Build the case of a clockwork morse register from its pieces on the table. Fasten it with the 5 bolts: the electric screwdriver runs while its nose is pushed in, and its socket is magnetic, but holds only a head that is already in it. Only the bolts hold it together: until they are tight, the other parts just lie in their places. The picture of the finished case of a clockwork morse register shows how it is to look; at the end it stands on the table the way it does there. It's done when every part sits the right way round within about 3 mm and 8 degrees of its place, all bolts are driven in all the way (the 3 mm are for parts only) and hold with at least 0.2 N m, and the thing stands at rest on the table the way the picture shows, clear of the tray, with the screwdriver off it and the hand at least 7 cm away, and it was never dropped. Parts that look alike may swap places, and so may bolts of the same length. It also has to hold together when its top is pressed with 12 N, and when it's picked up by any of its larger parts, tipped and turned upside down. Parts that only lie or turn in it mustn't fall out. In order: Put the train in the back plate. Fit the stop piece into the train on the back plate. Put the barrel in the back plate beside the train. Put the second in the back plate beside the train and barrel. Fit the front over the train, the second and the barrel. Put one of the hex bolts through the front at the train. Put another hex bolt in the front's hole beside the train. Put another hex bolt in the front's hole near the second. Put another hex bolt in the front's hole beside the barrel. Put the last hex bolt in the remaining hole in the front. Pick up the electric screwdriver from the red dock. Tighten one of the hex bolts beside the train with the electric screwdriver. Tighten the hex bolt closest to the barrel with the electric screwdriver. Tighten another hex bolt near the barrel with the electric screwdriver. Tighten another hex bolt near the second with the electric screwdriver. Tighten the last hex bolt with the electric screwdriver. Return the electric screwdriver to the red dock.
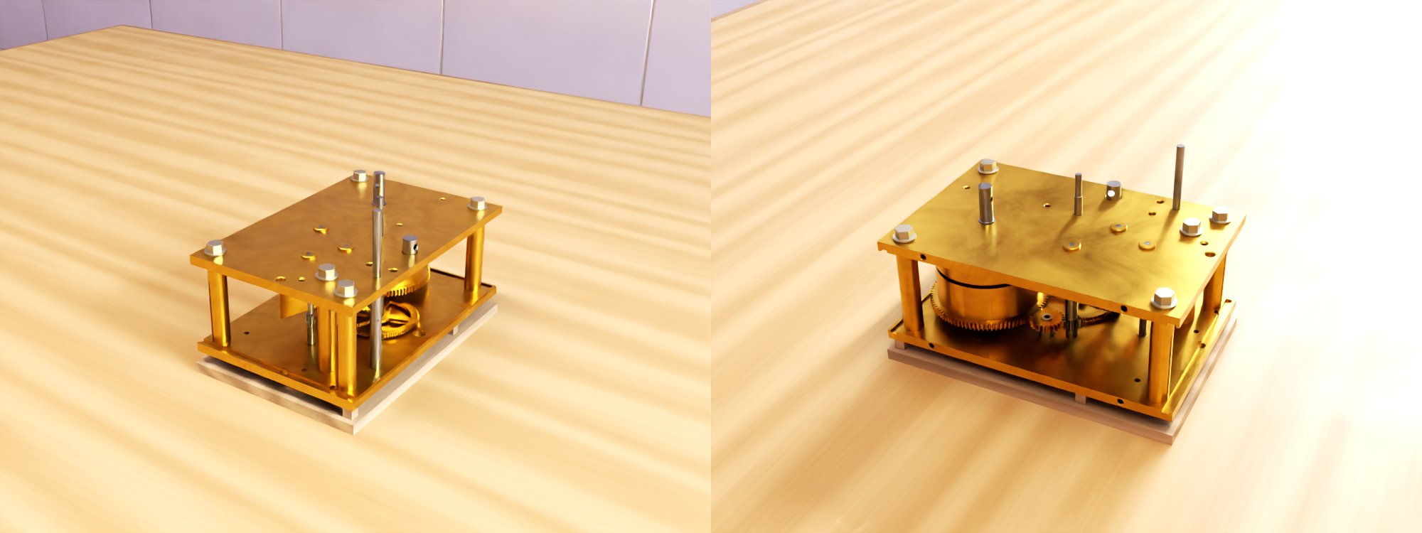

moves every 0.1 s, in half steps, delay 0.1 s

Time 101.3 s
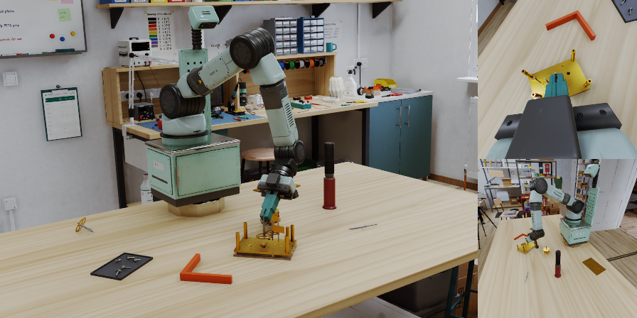C513 R514637640464565433412500548003e510521676

hold
hold
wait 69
R502502502
R506502501502500500500
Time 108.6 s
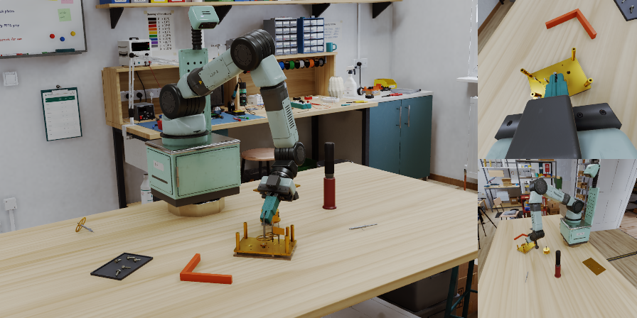C513 R514638640464565433412500548003e510522676

R508506501502498500500
R506508501
R502510500
R502508500
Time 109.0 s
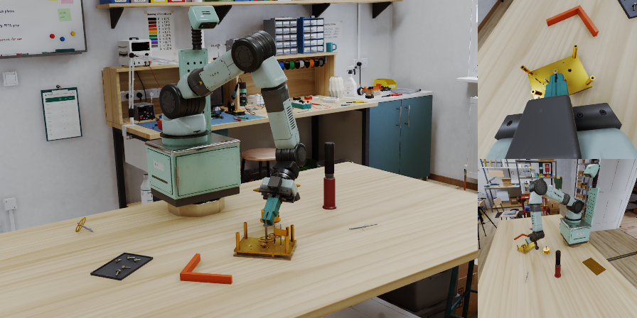C513 R515639641464565433412500547003e511523676

R500506500
hold
R500504500
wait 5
R500500500
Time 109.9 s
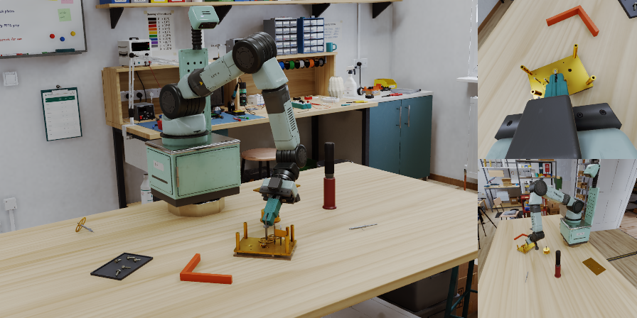C513 R515640640464565433412500547003e511524676

R500496500e489494493
R502494500
hold
R502500500
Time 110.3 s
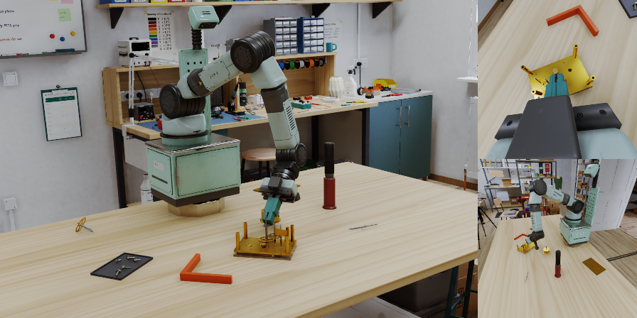C513 R516639640464565433412500547003e510523675

R500504500
R500506500
R500506500
hold
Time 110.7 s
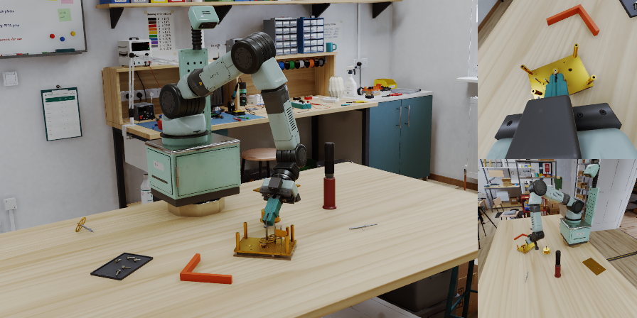C513 R515640640464565433412500547003e510524675

hold
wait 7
R500500500500500498500
R500502500
R500504500
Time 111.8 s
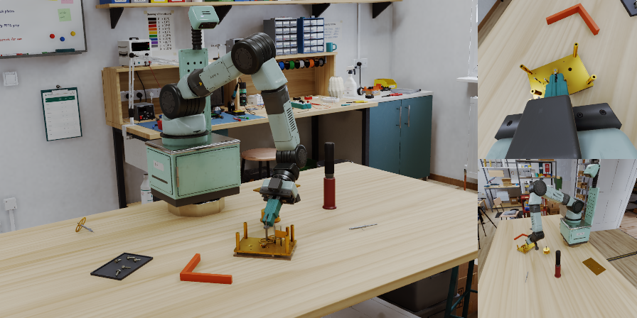C513 R515640640464566433412500547003e510524675

R502506500
R502506500
R500504500
hold
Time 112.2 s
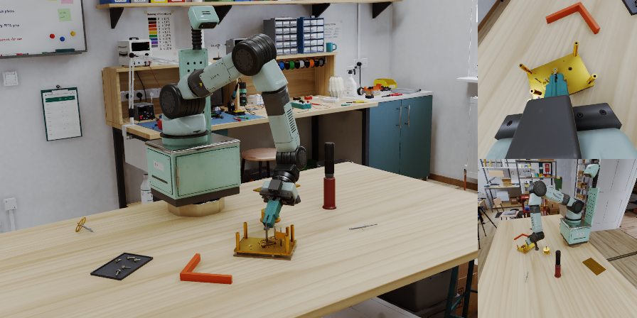C513 R515641640464565433412500547003e511525675

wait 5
R500502500502500500514
R500502500502500500510
hold
hold
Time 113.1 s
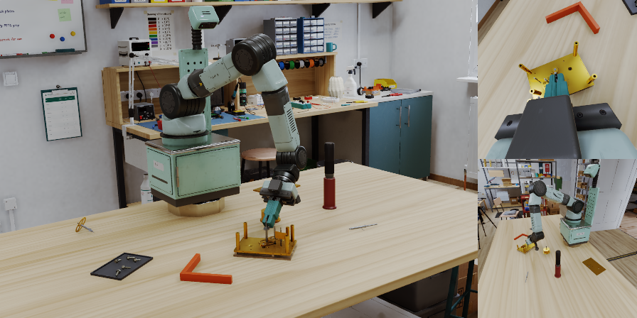C513 R516641640464566434412500547011e511525675

R500502500
hold
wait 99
R500496504
R503486508
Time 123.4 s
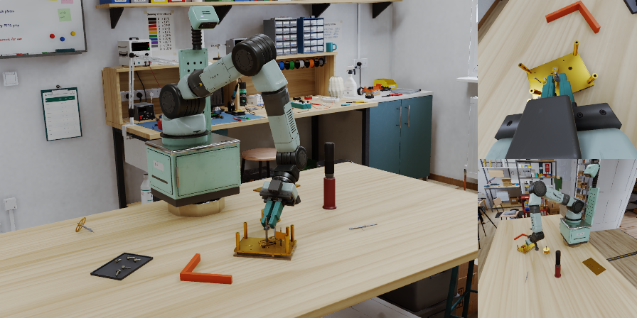C513 R516642640464566434412500547013e511525675

R509474513500498498500
R518458523502496498500
R535460529505486492505
R558480527510466481500
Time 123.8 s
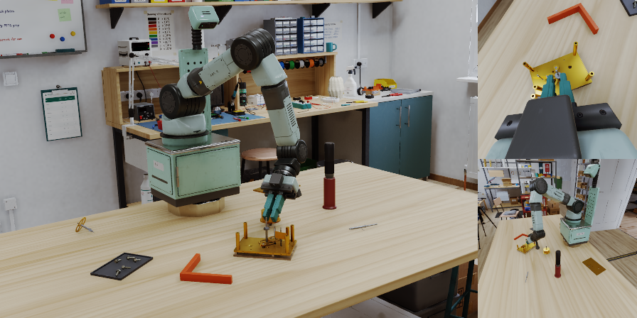C513 R518636644466567434411501546013e510520677

R572500526516450475503
R579510528520440472500e467478487
R579514530520436476500
R579512532518434480500
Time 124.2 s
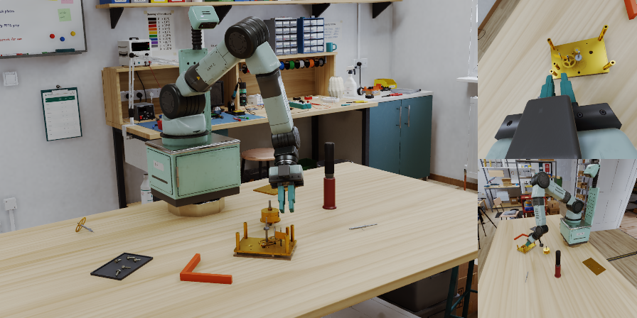C513 R532634649500576435402513515016e505513679

R579512534517432485504
R575512534513430489500
R573512534511430493500
R571512532510430497500
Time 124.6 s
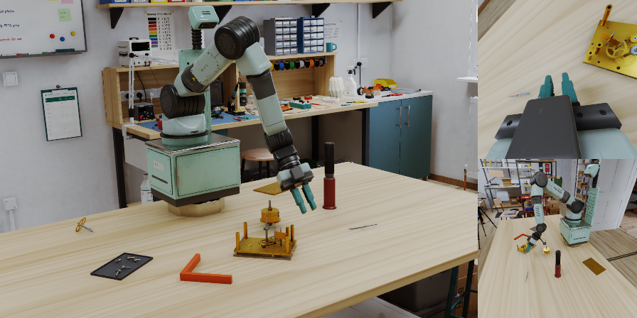C513 R549637656537581455408525469020e498514673

R569512532508430503503
R567514533505430508500
R565512533503430512500
R561514531499430516500
